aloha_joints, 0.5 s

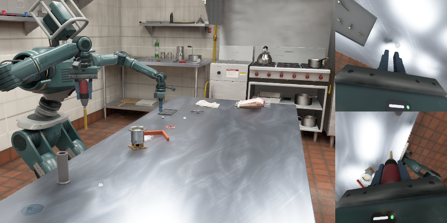R joints 93 65 -67 120 -75 111 -62, 361 -277 291, 0 0 -100, -87 -50 0, 36. L joints 108 82 -131 84 -85 68 21, 389 556 57, 0 -1 -100, 37 -93 1, 14. Torso joints 355. Base. Camera 1100 -1421 553, -31 92 -24, 95 32 1
[1.889, 1.439, -2.282, 1.465, -1.481, 1.183, 0.373, 0.13, 1.629, 1.139, -1.177, 2.095, -1.312, 1.939, -1.088, 0.32, 0.355, 0.000, 0.000, 0.000]

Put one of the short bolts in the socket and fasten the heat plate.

[1.889, 1.439, -2.282, 1.464, -1.480, 1.183, 0.371, 0.13, 1.631, 1.137, -1.176, 2.095, -1.310, 1.941, -1.086, 0.00, 0.355, 0.000, 0.073, 0.000]
